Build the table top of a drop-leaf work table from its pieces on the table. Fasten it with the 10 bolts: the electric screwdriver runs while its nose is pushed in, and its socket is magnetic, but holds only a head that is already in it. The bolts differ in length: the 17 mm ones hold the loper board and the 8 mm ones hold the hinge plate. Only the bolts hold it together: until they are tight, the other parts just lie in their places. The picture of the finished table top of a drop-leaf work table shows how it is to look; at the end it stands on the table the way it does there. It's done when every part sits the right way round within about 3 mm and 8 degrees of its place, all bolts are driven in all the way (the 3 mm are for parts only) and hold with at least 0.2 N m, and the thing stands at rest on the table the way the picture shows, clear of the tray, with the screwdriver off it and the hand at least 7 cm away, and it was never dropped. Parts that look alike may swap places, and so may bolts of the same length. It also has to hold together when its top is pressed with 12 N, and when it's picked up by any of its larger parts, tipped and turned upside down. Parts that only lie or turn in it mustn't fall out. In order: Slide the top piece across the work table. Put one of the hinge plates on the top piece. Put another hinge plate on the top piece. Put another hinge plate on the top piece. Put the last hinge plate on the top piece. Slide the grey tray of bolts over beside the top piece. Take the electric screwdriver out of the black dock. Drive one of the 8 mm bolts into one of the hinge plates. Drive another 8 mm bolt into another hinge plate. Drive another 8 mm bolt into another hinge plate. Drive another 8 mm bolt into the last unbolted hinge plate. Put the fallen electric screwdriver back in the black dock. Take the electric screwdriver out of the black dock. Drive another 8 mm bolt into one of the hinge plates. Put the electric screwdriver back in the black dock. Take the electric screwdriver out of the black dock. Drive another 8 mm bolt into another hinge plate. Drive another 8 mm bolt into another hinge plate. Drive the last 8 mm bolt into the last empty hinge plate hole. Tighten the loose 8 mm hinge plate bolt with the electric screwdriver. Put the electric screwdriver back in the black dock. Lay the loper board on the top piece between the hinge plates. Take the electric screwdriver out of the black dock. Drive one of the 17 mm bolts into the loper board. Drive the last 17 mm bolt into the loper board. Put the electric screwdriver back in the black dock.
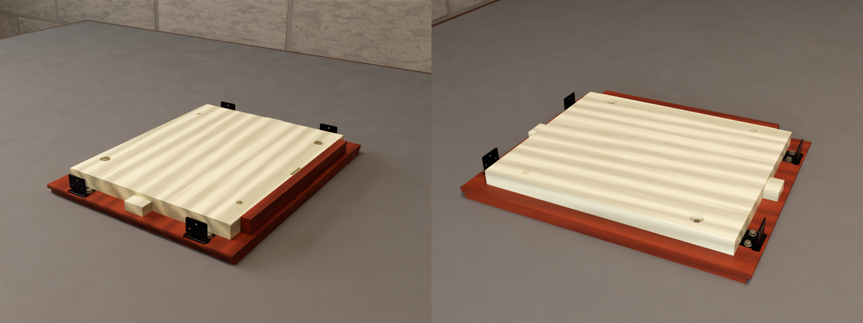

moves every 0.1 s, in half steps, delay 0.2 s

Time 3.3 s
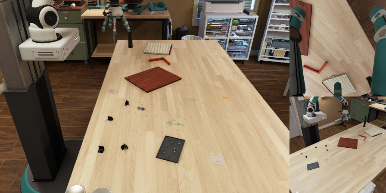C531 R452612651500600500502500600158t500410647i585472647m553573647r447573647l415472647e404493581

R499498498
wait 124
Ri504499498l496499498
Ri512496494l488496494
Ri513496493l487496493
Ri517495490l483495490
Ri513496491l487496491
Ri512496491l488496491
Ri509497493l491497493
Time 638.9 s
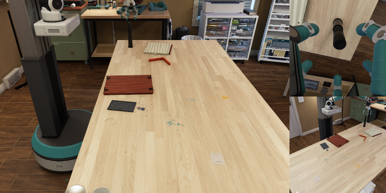C531 R469621783500600500423500564097t500442647i554483648m533545648r467545648l447483648e405531707

hold
hold
hold
hold
Rt500504500i499500500m500499500r500499500l501500500
Ri496501500m498497500r502497500l504501500
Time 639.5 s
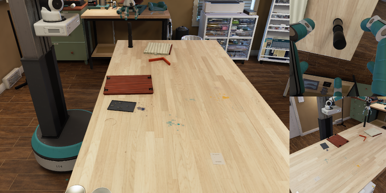C531 R469621783500600500423500564127t500428647i568478647m542558647r458558647l432478647e405531707

Rt500507501i492502501m495494501r505493501l508503501
Rt500515500i479507500m487482500r513482500l521507500
Rt500525497i467511496m479472496r521471496l533511496
Rt500495499i505499499m503504499r497505499l495498499
hold
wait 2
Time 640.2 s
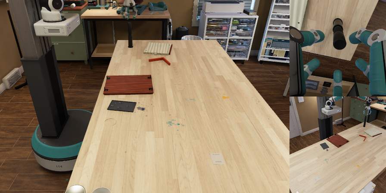C531 R469621783500600500423500564080t500448646i544486646m527537646r473537646l456486646e405531707

Ri503499500r498502500
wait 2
Rt500503500i499500500m499499500r501499500l502501500
Rt500504500i498500500m499498500r501498500l503501500
Rt500508500i491503500m495492500r505492500l509503500
Rt500514499i481506499m488483499r512484499l519506499
Rt500523497i470510495m481474495r519474495l530510495
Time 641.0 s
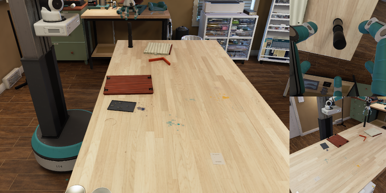C531 R469621783500600500423500564116t500435646i563479647m539553646r461554646l438480646e405531707

Rt500495500i505498500m503505500r497504500l494498500
hold
hold
Ri507498500
hold
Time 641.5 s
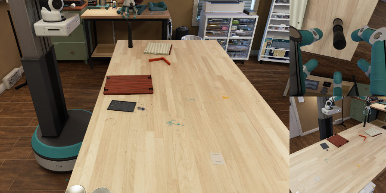C531 R469621783500600500423500564096t500442646i553483647m532544647r468544647l448483646e405531707

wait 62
Rt500502500i499500500m499499500r501499500l502501500
R496502498t500505500i495502500m497495500r503495500l506502500
R495506497t500510500i488504500m492489500r508489500l513504500
R496512495500500497500t500519498i475508496m484478496r516478496l525508496
R496514495t500522496i471509493m482475493r518476493l529509493
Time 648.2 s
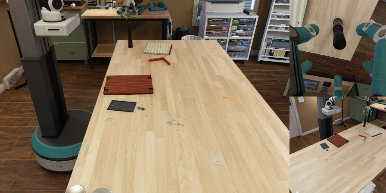C531 R469621783500600500423500564106t500439646i558481647m536550646r464549646l442481646e405531707

R493518495500500497500t500499501i504499501m502503501r498504501l496499501
R493520495t500495502i510497503m507509503r494509503l490497503
R495522494500500497500t500493502
R495526494502500496500t500502501i500500501m500500501r500500501l500500501
R496534495t500503500i495502500m497496500r503496500l504501500
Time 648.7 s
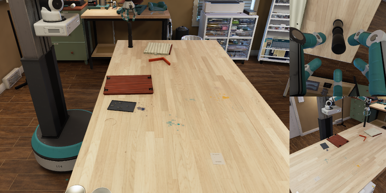C531 R468626782502600500423501564076t500452646i543486646m526536646r474537646l457486646e404531707

R496544495t500511497i484505496m490487496r509487496l515505496
R499558496t500520494i472509490m483477490r517477490l527509491
R499566498t500521493i472509488m483476489r517476489l528509489
R500570500t500495503i509497504m506508504r494508504l491497504
R500566500t500488505m511515508
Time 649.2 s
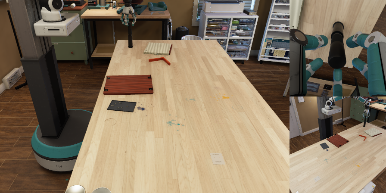C531 R468637782503600500423502564051t500463644i530490643m519526643r481526643l469490643e405535708

R500560497i520494507m512518507r486518507l480494507
R500532500i508498502m505507502r495507502l493498502
R497510497i502499500m501502500r499501500l499500500
Ri499500500
R497496497
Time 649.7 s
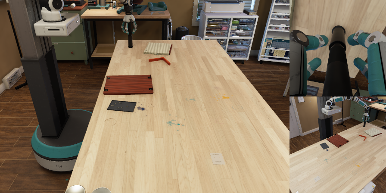C531 R468653782503600500423502564067t500460646i540487647m524534647r475535647l459487647e408545711

hold
hold
R499498498
R499500498
R497504497
R497506497
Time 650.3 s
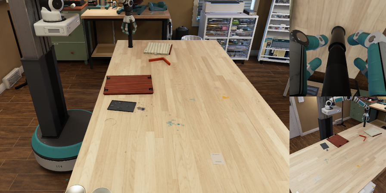C531 R468654782503600501423502564067t500459646i539487647m524534646r475534646l460487647e408545711

R497504497
R499504498
R499506498
R497498497
hold
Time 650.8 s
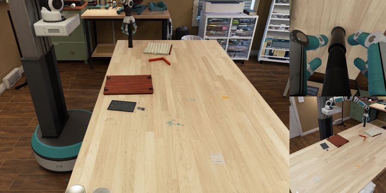C531 R468655782503600501423502564067t500459646i539487647m524534646r475534646l460487647e408546711

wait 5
Rt500501500i498501500m499499500r501499500l501500500
Rt500504500i495502500m497496500r503496500l505501500
Ri495502500
Rt500504500i495502500m497496500r503496500l505502500
Rt500504500i495502500m497496500r503496500l505502500
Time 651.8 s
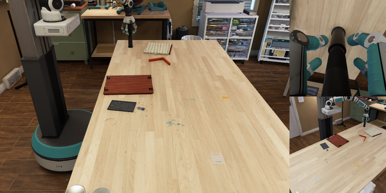C531 R468655782503600501423502564064t500461646i537488647m523532646r476533646l462487647e408546711

Rt500504500i495502500m497496500r503496500l505502500
Rt500504500i494501500m497496500r503496500l505502500
Rt500504500i494501500m497496500r503496500l505502500
Rt500504500i494502500m497496500r503496500l505502500
Rt500504500i494502500m497496500r503496500l505501500
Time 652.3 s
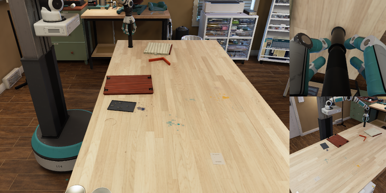C531 R468655782503600501423502564051t500467646i530491647m519527646r480527646l469490647e408546711

Rt500504500i494502499m497496500r503496500l505501500
Rt500504500i494502499m497496500r503496500l505502500
Rt500504500i495502500m497496500r503496500l505502500
Rt500504500i498501500m497496500r503496500l501500500
Rt500504500i501500500m497496500r501498500l500500499
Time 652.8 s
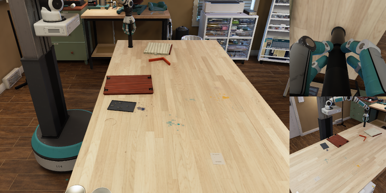C531 R468655782503600501423502564037t500473646i522493647m515521647r484521647l476492647e408546711

Rt500504500m497495500r500500499
Rt500504498i491503496m496494496r505493496l509503496
Rt500514492i477508487m487482487r514481487l524508487
Rt500524485i466511476m480473475r521471476l535512476
Rt500526482i464512471m478470471r522469472l537513472
Rt500525483i464511472
